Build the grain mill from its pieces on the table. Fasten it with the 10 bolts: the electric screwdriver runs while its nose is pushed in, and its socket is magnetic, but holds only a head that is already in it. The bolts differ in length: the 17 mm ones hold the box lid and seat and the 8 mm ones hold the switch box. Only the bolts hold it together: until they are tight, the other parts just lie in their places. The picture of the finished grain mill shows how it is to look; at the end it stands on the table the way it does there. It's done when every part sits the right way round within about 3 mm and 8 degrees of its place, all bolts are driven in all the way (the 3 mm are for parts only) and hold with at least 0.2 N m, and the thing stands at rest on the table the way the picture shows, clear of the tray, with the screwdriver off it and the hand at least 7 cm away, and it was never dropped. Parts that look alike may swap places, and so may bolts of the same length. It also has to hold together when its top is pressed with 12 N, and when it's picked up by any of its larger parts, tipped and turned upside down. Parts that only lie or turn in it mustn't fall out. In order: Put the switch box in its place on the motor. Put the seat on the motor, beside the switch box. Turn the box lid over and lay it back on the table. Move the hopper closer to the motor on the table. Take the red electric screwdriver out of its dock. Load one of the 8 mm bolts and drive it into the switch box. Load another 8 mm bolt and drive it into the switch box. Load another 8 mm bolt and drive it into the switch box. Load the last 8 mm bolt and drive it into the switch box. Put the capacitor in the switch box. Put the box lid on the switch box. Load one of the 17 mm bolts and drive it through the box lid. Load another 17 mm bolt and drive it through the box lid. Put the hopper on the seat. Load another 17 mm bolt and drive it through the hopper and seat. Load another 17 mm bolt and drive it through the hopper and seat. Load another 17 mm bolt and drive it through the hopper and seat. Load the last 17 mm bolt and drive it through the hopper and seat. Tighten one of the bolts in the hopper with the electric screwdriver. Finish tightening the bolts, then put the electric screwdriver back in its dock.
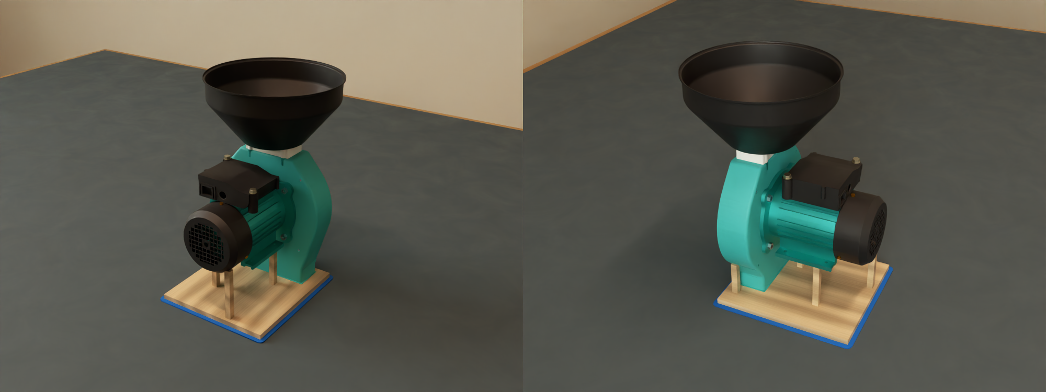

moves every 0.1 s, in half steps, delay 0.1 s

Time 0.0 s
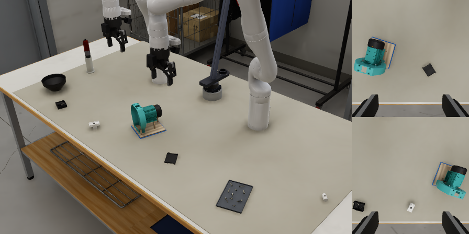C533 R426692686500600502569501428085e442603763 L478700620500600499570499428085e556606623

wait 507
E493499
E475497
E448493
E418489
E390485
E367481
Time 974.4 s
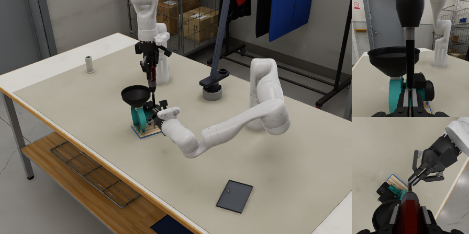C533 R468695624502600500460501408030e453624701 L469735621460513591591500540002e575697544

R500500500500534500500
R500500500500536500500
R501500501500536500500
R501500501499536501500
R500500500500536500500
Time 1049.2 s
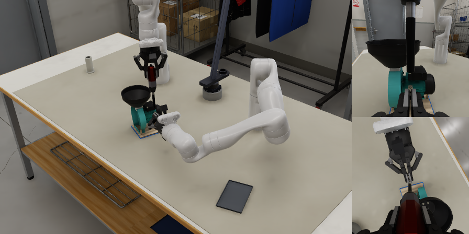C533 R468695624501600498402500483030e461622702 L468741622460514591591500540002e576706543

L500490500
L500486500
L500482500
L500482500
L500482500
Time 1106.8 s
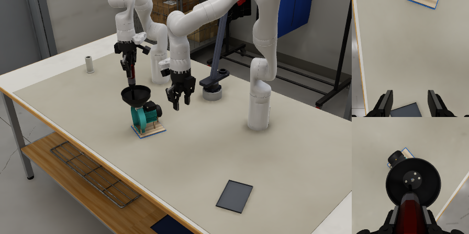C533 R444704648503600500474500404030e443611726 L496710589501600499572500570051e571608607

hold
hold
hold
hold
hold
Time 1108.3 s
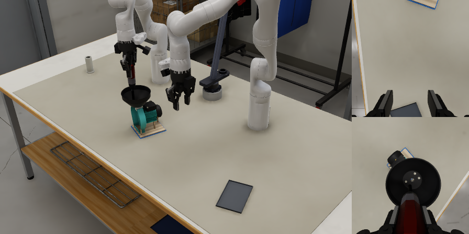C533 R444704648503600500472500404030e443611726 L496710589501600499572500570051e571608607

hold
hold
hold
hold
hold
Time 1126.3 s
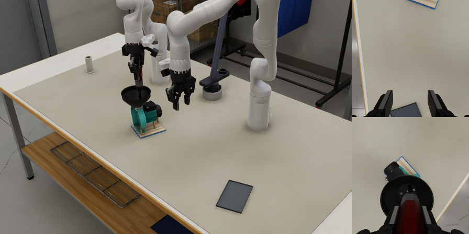C533 R452704642502600500472500404030e446613720 L496710589501600499572500570051e571608607

hold
hold
hold
hold
hold
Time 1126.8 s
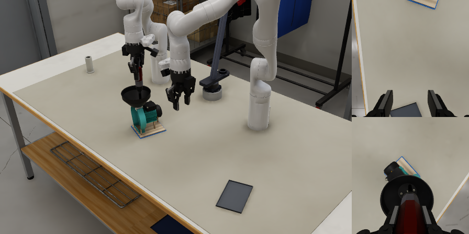C533 R452704642502600500472500404030e446613720 L496710589501600499572500570051e571608607

hold
hold
R499506501
R499500501
R499494501
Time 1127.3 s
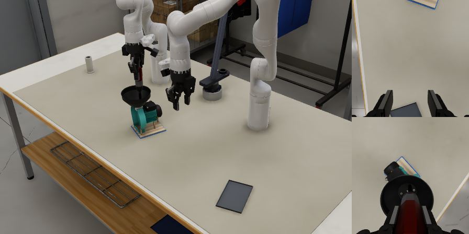C533 R452704642502600499472500404030e446613720 L496710589501600499572500570051e571608607

R500482500
R499464499
R500442500
R500436503
R496432507
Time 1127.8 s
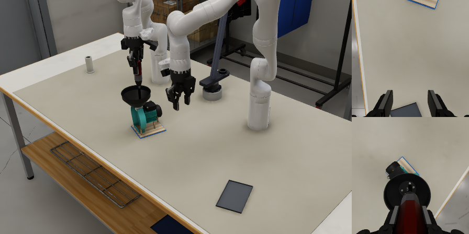C533 R452696642503600499472500404030e446612721 L496710589501600499572500570051e571608607

R490432516500502500500
R482444533
R472460551500504500500
R460474567500506500500
R453484577500508500500
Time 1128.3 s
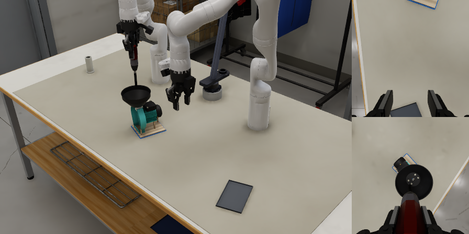C533 R448682650502600499470500405030e447609728 L496710589501600499572500570051e571608607

R449492584503510500500
R450494588503508500500
R452496587500508500500
R453498586500508500500
R452500587501508499500
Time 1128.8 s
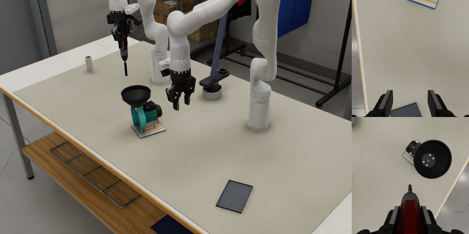C533 R435680672502600499463500407030e451603748 L496710589501600499572500570051e571608607

R450500588501508501500
R452502590501510501500
R453504588500510500500
R453504588501508499500
R453504591501508499500
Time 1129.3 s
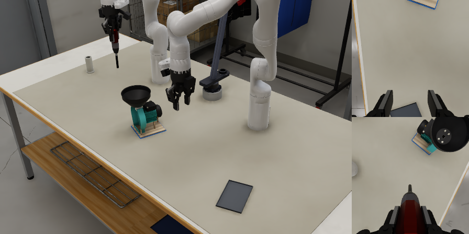C533 R422681695503600499456500410030e461600763 L496710589501600499572500570051e571608607

R453504591501508501500
R450506591501508501500
R450508588501508501500
R452510590500510500500
R453512588500510500500
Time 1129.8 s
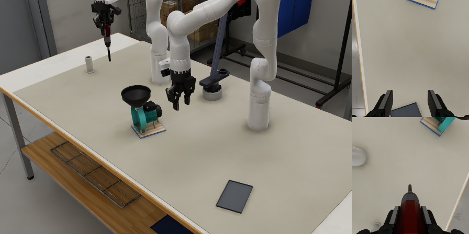C533 R410684718502600499450500414030e470600769 L496710589501600499572500570051e571608607

R455514590501508501500
R455516590503508500500
R453516588501508501500
R449518587500508500500
R449522587500508500500
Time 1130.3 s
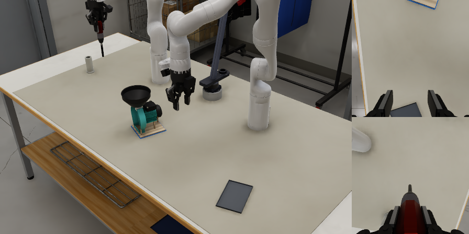C533 R398688742502600498443500418030e472600769 L496710589501600499572500570051e571608607

R449522587501510499500
R450520588503510500500
R450520588501508501500
R450522588501508501500
R453524588501508501500
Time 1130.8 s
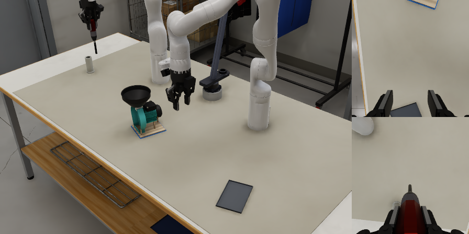C533 R385694765503600498437500422030e463600767 L496710589501600499572500570051e571608607

R453524588501508501500
R453524588500508500500
R452526590500508500500
R453530588501508501500
R457536581501508501500
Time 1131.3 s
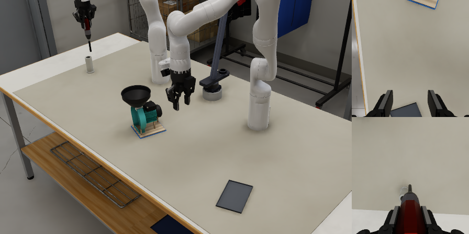C533 R372701788503600498432500427030e447602768 L496710589501600499572500570051e571608607

R463536567501508501500
R470530554
R481524537500502500500
R488520521500502500500
R496516507
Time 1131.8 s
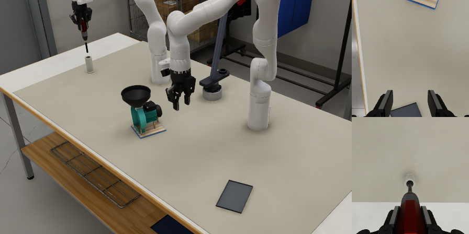C533 R364709802503600498428501430030e434606773 L496710589501600499572500570051e571608607

hold
R500500500
hold
hold
hold
hold
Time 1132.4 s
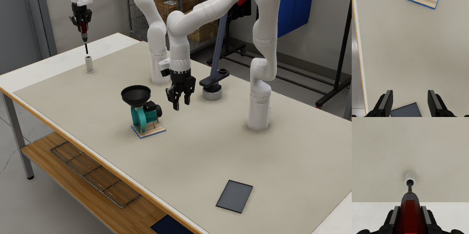C533 R364711803502600498428501430030e432606773 L496710589501600499572500570051e571608607

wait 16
R500500500
R500504500
R501508499497500500500
R501512499
R500516500499500499500
R499524499
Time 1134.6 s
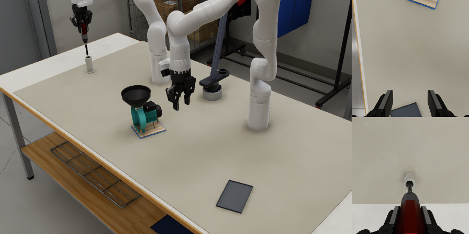C533 R364713803502600497428500430030e432606773 L496710589501600499572500570051e571608607

R500530500
R500538500
R501546499
R501552499
R500552500
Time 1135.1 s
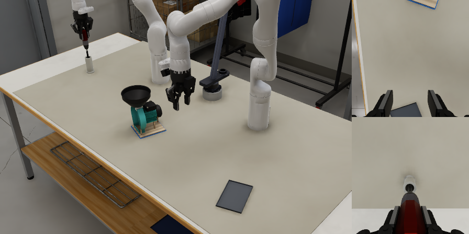C533 R364724803503600497428500430030e428608774 L496710589501600499572500570051e571608607

R500548500
R500544500
R500534500
R500522500
R500516500
